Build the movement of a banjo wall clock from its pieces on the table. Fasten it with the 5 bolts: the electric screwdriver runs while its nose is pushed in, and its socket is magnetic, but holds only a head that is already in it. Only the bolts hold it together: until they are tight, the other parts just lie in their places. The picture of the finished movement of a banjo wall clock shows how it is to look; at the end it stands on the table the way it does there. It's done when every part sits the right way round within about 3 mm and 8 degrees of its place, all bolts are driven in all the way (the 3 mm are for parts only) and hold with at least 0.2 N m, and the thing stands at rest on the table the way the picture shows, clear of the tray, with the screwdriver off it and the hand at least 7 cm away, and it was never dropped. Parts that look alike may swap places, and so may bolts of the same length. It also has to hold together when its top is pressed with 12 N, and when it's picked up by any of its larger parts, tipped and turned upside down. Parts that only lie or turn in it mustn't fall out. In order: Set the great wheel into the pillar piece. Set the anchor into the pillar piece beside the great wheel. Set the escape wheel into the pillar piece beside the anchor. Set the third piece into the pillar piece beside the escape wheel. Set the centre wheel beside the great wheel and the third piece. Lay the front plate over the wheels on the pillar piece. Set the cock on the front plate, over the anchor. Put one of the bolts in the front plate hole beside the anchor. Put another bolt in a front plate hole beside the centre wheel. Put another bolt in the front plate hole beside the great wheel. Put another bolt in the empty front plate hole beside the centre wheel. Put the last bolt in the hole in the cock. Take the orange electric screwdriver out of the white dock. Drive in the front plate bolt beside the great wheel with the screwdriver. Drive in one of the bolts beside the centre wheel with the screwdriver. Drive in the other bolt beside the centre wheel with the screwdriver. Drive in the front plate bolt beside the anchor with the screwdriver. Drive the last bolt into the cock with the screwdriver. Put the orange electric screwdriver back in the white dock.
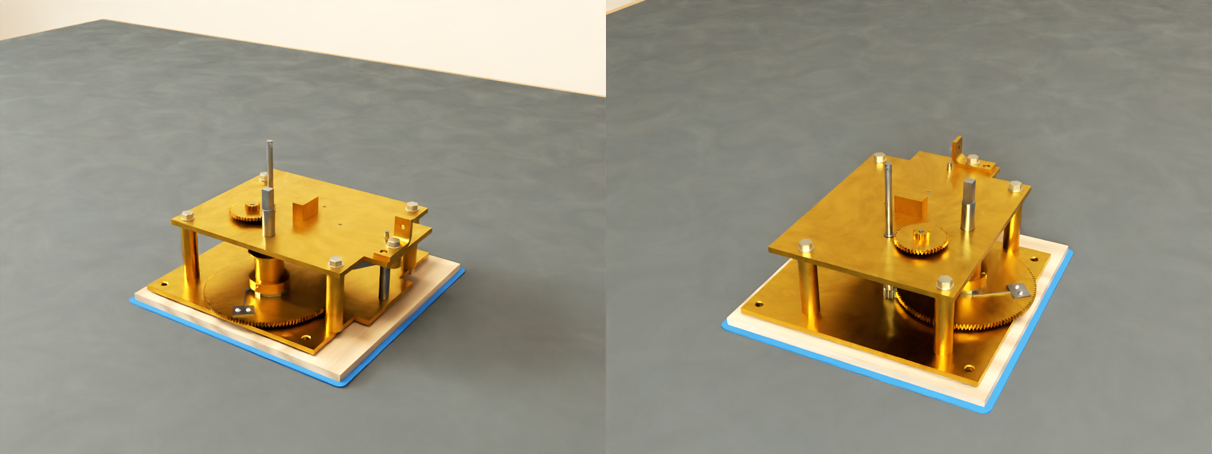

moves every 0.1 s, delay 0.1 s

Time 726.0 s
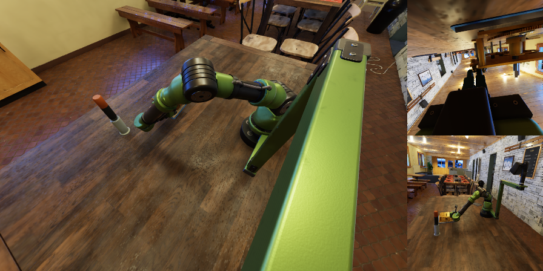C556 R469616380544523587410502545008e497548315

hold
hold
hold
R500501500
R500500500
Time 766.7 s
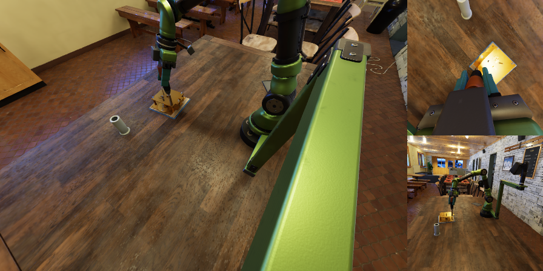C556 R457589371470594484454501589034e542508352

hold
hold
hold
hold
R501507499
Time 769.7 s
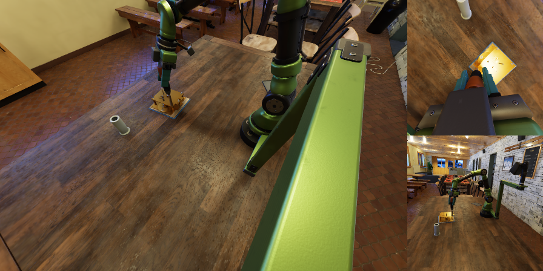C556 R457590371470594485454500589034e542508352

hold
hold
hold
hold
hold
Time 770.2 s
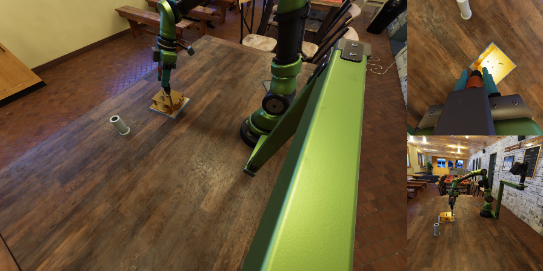C556 R457590371470594485454500589034e542508352

hold
hold
hold
hold
hold
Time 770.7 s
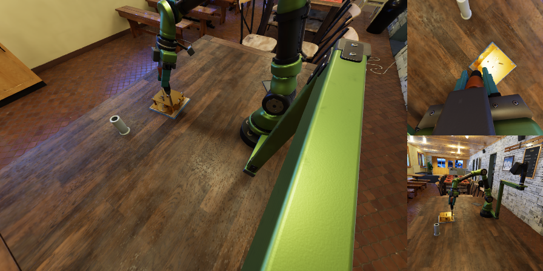C556 R457590371470594485454500589034e542508352

hold
hold
hold
hold
hold
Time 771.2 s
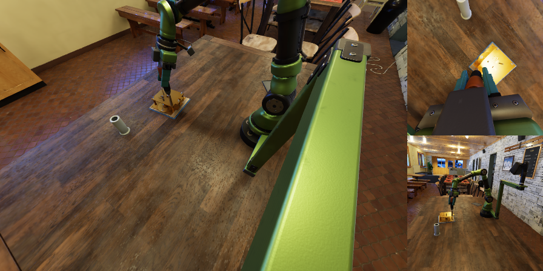C556 R457590371470594485454500589034e542508352

hold
hold
hold
hold
hold
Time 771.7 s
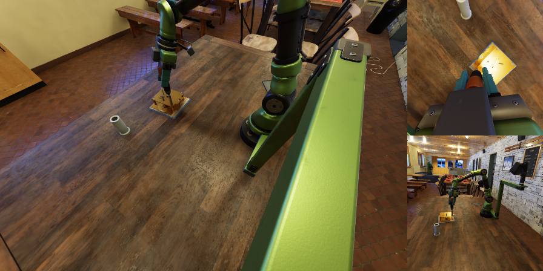C556 R457590371470594485454500589034e542508352

hold
hold
hold
hold
hold
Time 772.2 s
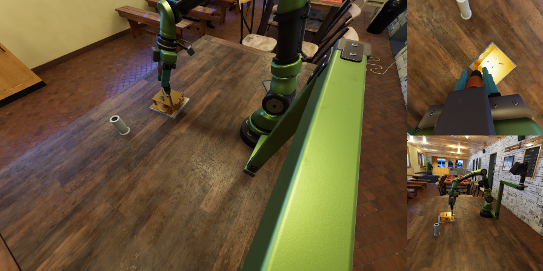C556 R457590371470594485454500589034e542508352

R501505499
R501501499
R501495499
R501487499
R498480500
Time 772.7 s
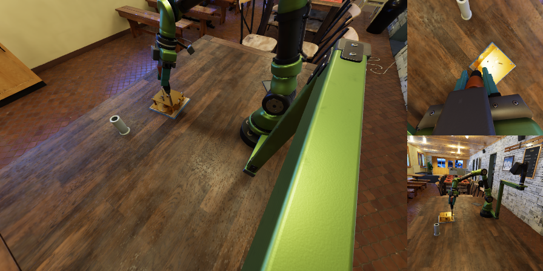C556 R457588371470594485454500589034e542508352

R491476504
R481482510
R472491515
R467497518
R464498519
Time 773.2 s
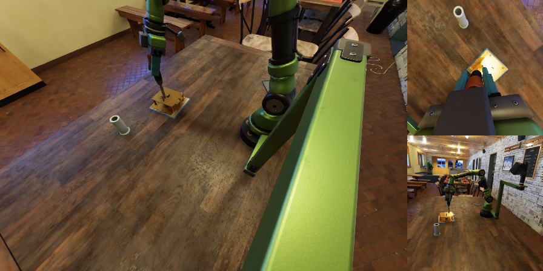C556 R450580375471594484454501589034e537510355

R465498518
R469499517
R478503513
R489509506
R497510501
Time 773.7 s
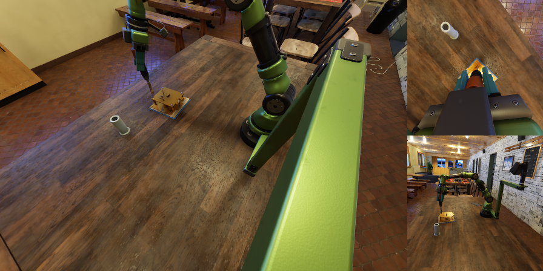C556 R432581384471594484454501589034e522520363

R500507500
R500503500
R499502499
hold
hold
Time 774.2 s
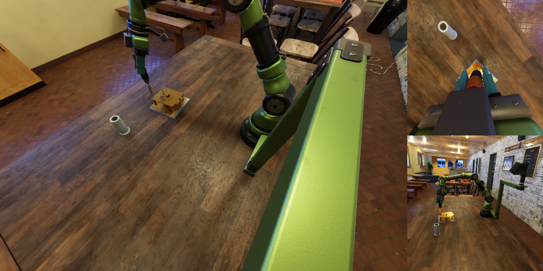C556 R432584384470594484454501589034e521521364

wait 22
R500501500
R500502500
R499503500
R499503500
R499503500
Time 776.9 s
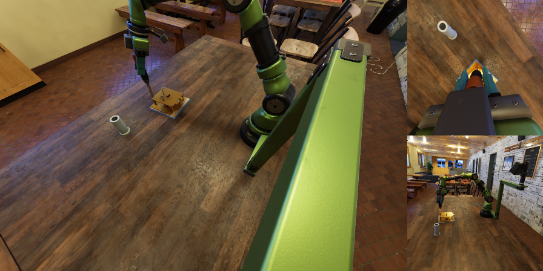C556 R432585384470594484454500589034e521521364

R500503500
R500503500
R500503500
R499503501
R500499500
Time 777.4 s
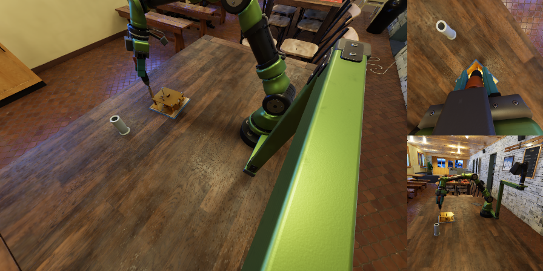C556 R431587384470594484454500589034e520522364

hold
hold
hold
hold
hold
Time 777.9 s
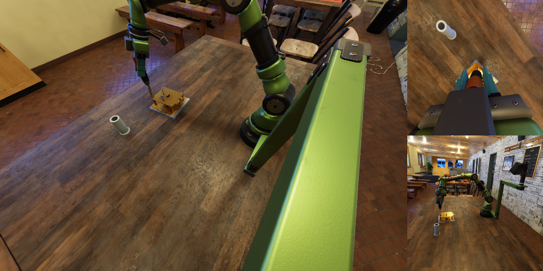C556 R431586384470594484454500589034e520522364

hold
hold
hold
hold
hold
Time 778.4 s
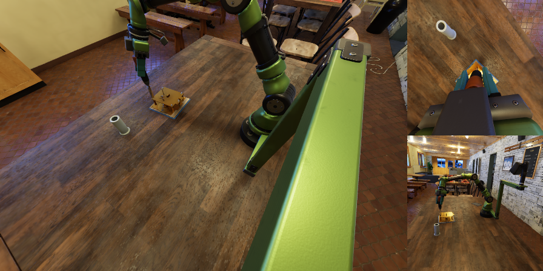C556 R431586384470594484454500589034e520522364

hold
hold
hold
hold
hold
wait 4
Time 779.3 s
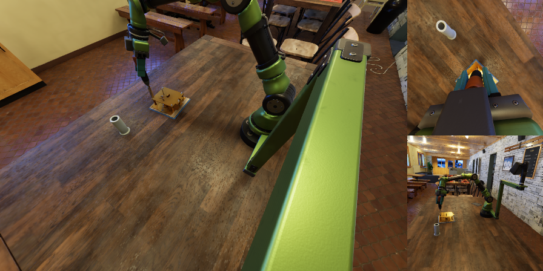C556 R431586384470594484454500589034e520522364

hold
hold
hold
hold
R500500500
R500501500
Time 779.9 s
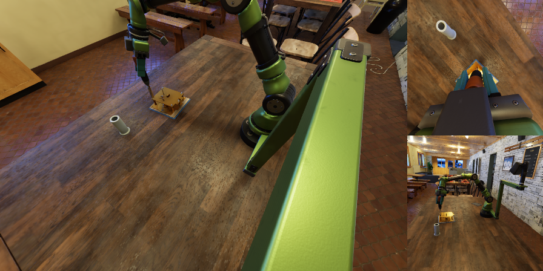C556 R431586384470594484454500589034e520522364

hold
R500501501
hold
hold
hold
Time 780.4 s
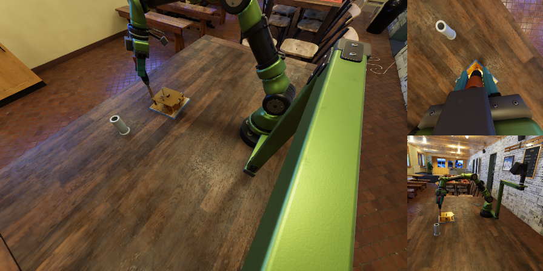C556 R431587384470594484454500589034e520522364

hold
hold
hold
hold
hold
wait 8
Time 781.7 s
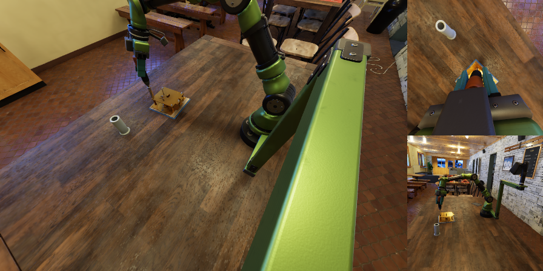C556 R431587384470594484454501589034e520522364

hold
hold
hold
hold
hold
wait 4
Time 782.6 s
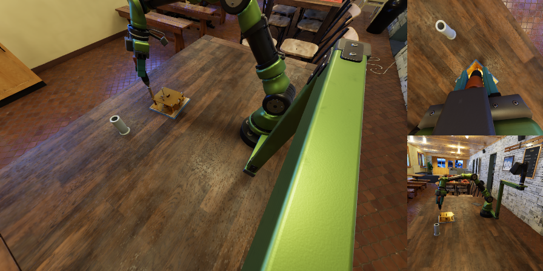C556 R431587384470594484454501589034e520522364

hold
hold
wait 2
R500501500
R500503500
R500506500
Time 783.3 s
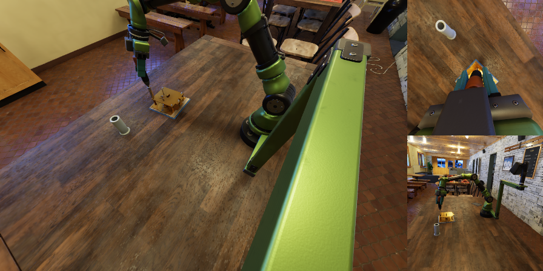C556 R431587384470594484454501589034e520522364

R500507500
R500507500
R500507500
hold
R500507500
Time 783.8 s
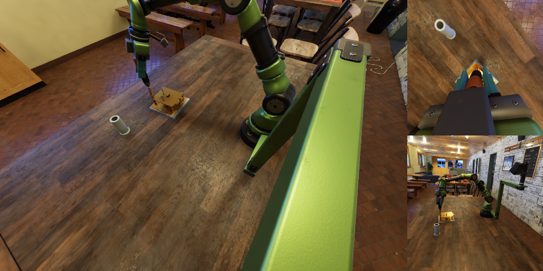C556 R431588384470594484454501589034e520522364

hold
R500507500
hold
hold
R500507500
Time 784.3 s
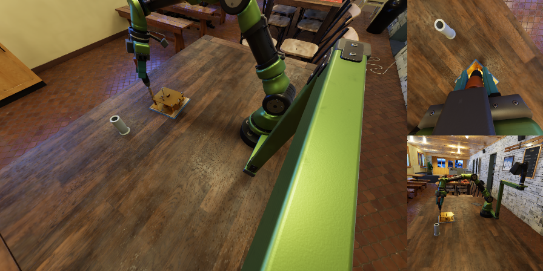C556 R431588384470594484454501589034e520522364

hold
R500507500
hold
R500507500
hold
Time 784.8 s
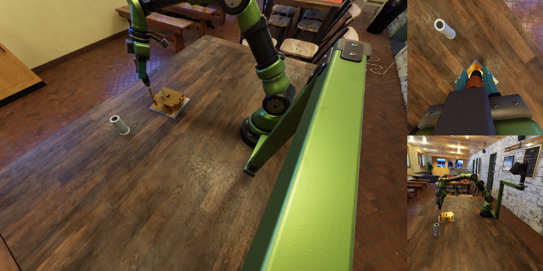C556 R431589384470594484454501589034e520522364

R500507500
hold
hold
R500507500
hold
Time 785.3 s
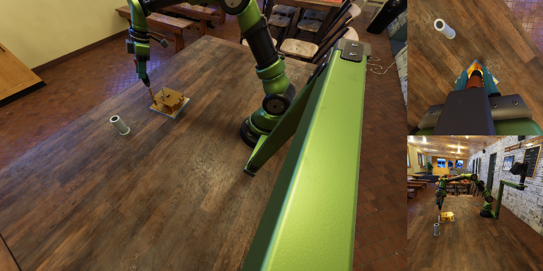C556 R431589384470594484454501589034e520522364

hold
R500507500
hold
hold
R500507500
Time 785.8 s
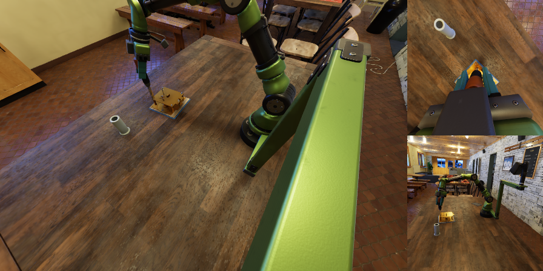C556 R431589384470594484454501589034e520522365

hold
hold
hold
R500507500
hold
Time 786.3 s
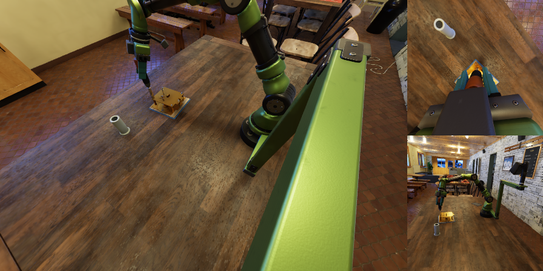C556 R431589384470594484454500589034e520522365

hold
hold
hold
hold
R500507500
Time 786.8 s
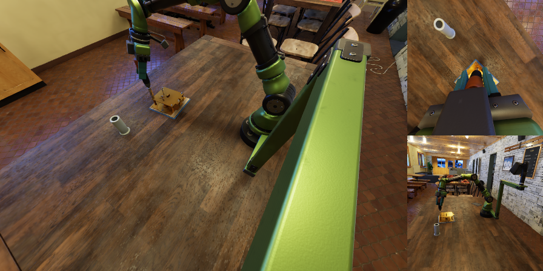C556 R431590384470594484454500589034e520522365

hold
hold
hold
hold
hold
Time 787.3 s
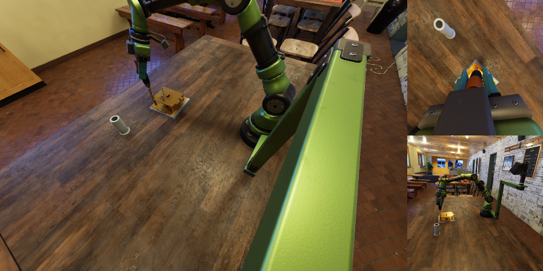C556 R431590384470594484454500589034e520522364

Re502502507
hold
R500504500
R500500499
R501492500
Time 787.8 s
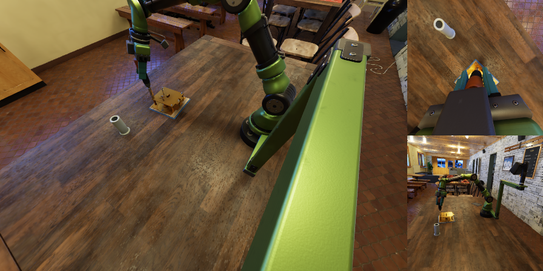C556 R431589384470594484454500589034e520523366

R502486502
R507483513500500500500
R513488526
R516493533500500501500
R517495532
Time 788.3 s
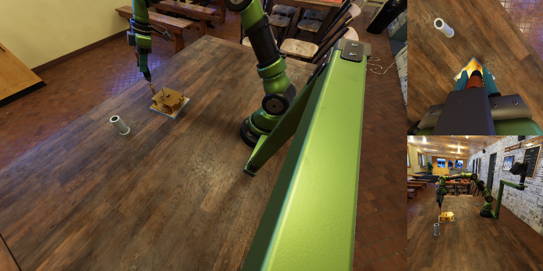C556 R434584390470594485454500589034e522522367

R514498526
R511502520501500500500
R506504511
R502503504
R501502501
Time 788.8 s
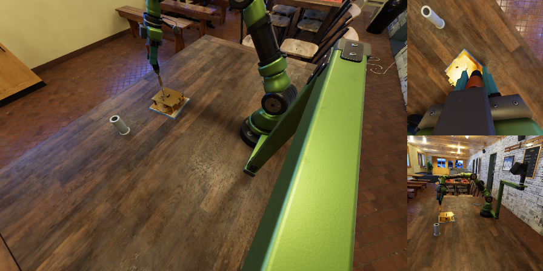C556 R441584402469594485454499589034e526522372

hold
hold
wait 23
R500501500
R500502500
R500503500
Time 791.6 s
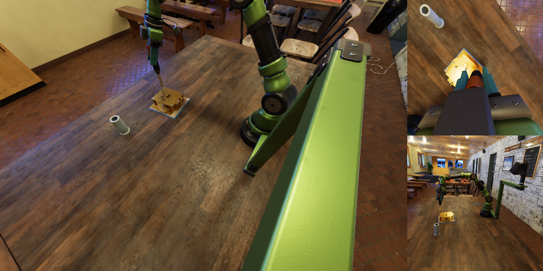C556 R441584402469594485454499589034e526522372

R500502500
R500501500
R500501500
R500501500
R500502500
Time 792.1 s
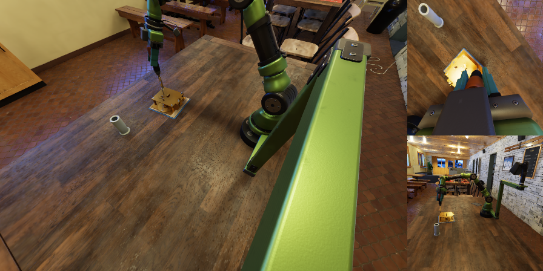C556 R441586402469594485454499589034e525522372

R500502500
R500503500
R500499500
hold
hold
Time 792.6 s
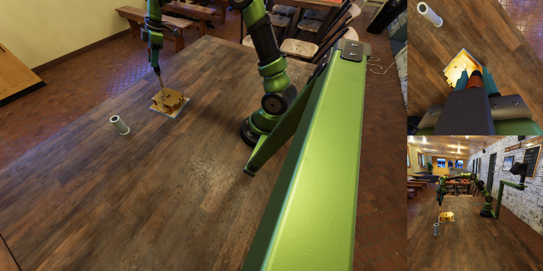C556 R441587402469594486454499589034e525522372

hold
hold
hold
hold
hold
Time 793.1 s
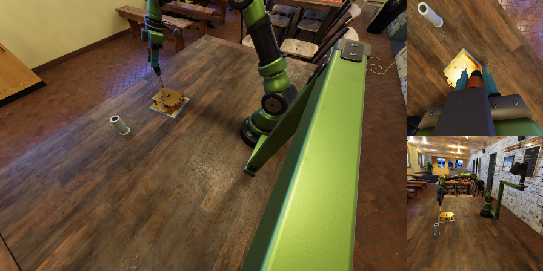C556 R441586402469594485454499589034e525522372

hold
hold
hold
hold
hold
hold
